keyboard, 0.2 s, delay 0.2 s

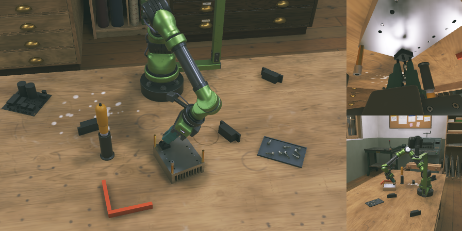R -14 979 1010, -54 82 19, -32 1 -95, 11. Camera 1070, 0 66 75, 100 0 0

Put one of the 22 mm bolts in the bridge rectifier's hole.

> f2 x10
